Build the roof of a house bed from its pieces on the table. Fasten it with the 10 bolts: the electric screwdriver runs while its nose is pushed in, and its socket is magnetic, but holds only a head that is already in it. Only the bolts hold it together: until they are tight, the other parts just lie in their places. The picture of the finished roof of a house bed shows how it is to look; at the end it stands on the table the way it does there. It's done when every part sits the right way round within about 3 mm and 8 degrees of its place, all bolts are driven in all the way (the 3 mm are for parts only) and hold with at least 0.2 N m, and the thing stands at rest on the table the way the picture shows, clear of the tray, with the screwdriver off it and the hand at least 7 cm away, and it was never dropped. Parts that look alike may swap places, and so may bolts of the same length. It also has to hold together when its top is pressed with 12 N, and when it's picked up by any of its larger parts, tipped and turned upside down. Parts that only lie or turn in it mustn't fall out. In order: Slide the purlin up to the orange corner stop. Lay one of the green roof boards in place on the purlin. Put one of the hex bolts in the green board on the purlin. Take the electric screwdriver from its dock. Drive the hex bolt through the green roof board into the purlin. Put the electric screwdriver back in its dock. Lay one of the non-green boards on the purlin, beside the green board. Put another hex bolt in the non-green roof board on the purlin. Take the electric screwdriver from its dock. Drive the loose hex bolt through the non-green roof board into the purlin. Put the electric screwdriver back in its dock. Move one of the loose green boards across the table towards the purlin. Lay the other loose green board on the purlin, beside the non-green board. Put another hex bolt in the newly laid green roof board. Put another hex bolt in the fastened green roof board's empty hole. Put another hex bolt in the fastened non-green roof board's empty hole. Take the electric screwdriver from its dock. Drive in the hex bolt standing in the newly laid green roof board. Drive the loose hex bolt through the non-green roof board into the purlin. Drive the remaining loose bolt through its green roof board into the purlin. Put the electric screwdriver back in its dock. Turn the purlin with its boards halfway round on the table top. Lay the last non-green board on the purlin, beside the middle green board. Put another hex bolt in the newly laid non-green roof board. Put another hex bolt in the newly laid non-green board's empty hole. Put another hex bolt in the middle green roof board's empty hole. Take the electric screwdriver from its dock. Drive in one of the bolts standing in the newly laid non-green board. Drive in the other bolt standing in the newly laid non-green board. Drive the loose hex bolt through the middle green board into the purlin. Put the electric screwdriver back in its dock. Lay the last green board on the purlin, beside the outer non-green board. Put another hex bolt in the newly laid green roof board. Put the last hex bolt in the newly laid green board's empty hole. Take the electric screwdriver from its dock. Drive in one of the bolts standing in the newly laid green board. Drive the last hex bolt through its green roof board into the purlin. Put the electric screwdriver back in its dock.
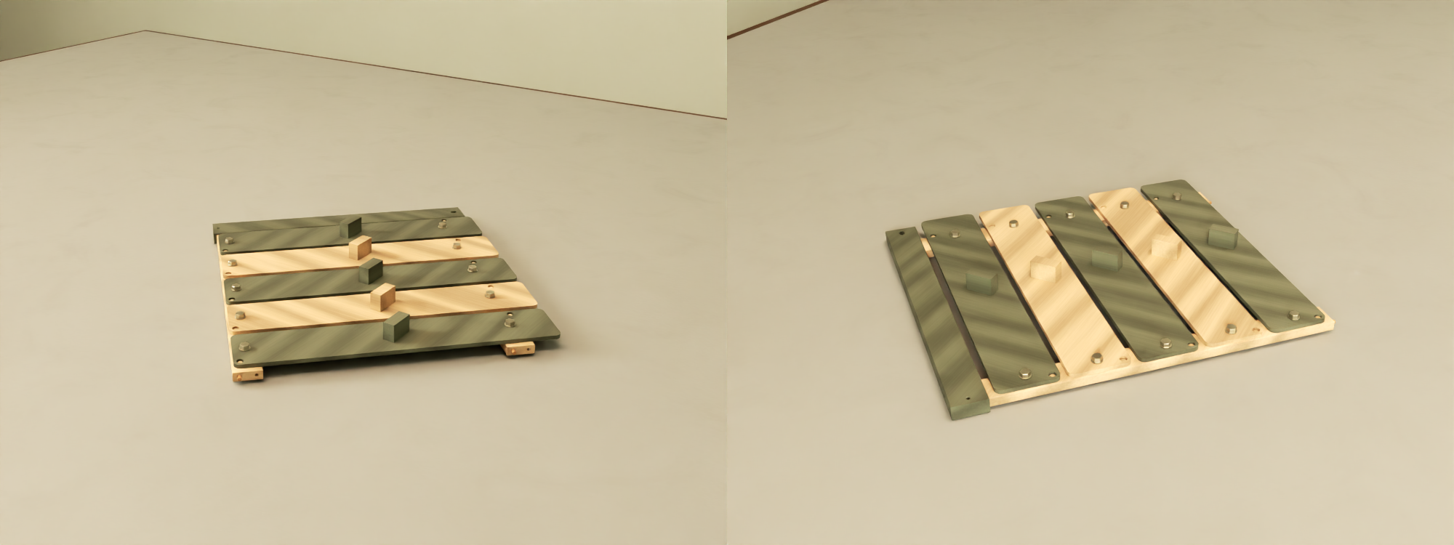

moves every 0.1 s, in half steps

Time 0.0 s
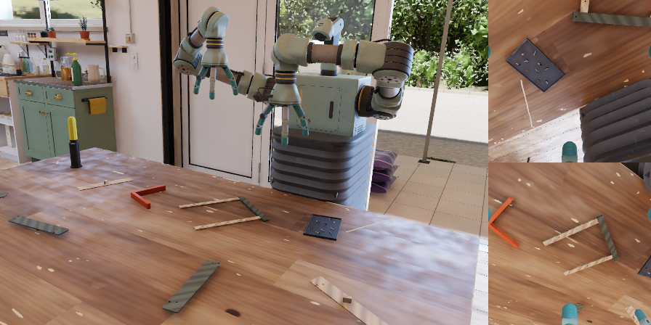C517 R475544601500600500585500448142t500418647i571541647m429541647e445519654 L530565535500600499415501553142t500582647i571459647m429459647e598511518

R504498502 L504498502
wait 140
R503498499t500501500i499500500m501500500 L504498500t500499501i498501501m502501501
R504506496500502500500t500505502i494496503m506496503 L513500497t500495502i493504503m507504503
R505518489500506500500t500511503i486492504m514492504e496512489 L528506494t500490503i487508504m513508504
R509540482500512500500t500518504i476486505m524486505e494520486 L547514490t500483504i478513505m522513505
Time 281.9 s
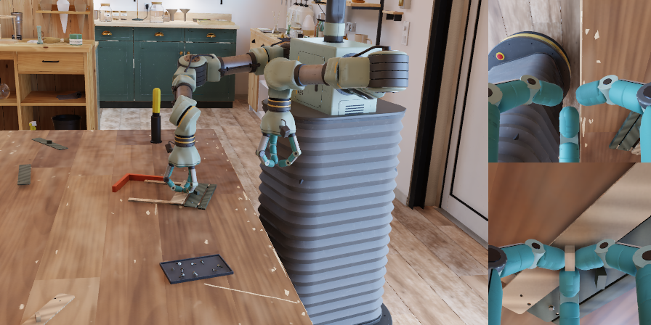C517 R459655672499600501599500515007t500488633i511506633m491505632e460573738 L524616622500600500421500439015t500515633i513492633m487492633e582545584

R503502501503500501500
R501502502
R501502502
hold
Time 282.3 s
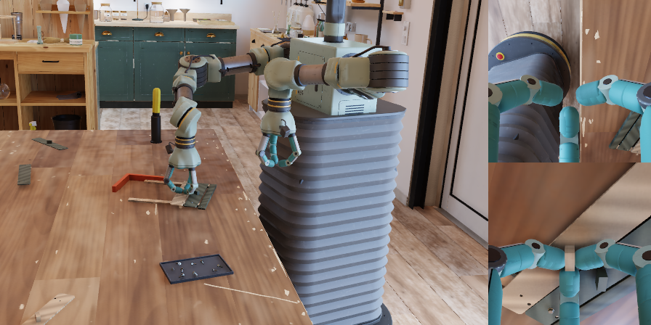C517 R459656672499600503599501515007t500488633i511506633m491505632e460573737 L524616622500600500421500439015t500515633i513492633m487492633e582545584

R501500504
R501502504
hold
R501502504
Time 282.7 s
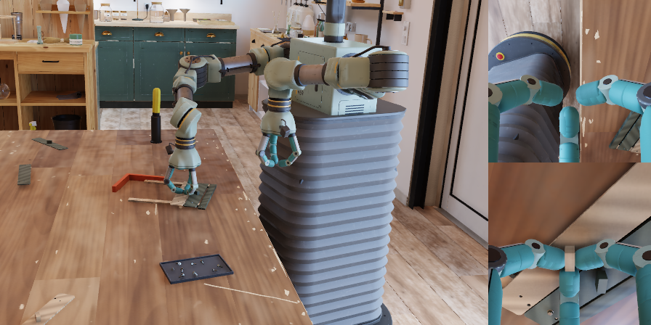C517 R459657672499600502599501515007t500488633i511506633m491505632e460574737 L524616622500600500421500439015t500515633i513492633m487492633e582545584

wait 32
Rm499500500
hold
hold
Rm501500500
hold
hold
hold
hold
hold
hold
Ri499498499
hold
hold
hold
hold
hold
hold
R501500504
Rm501500499
R500500506
hold
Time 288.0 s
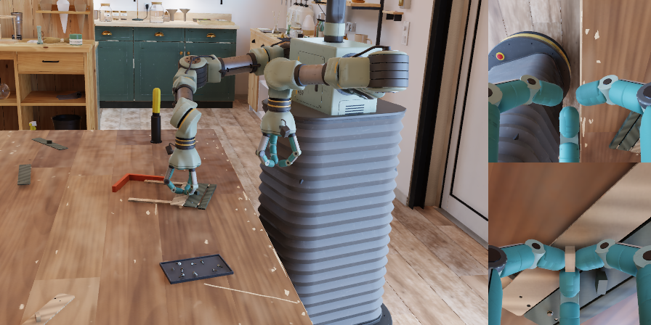C517 R459657673499600502599501515007t500488633i511507633m491505631e460574737 L524616622500600500421500439015t500515633i513492633m487492633e582545584

hold
Ri498499499
R503498501
R504498499
Ri498498499
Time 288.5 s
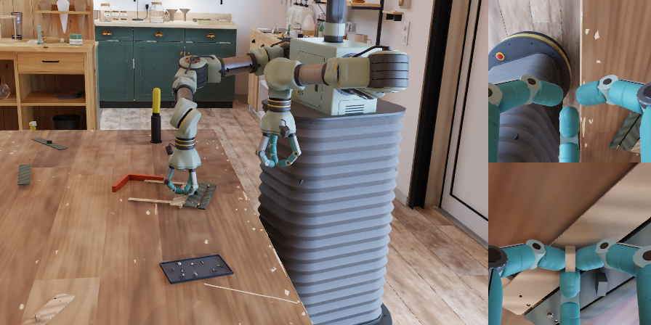C517 R459657673499600503599501515006t500489633i511507633m492505631e460574737 L524616622500600500421500439015t500515633i513492633m487492633e582545584

R503498501m500500501
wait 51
Rt500501500i499499500
Rt500501500i499500500
Rt500498500i501501500m499501500
Rt500497500i503501500m497502500
Rt500495500i504502500m496502500
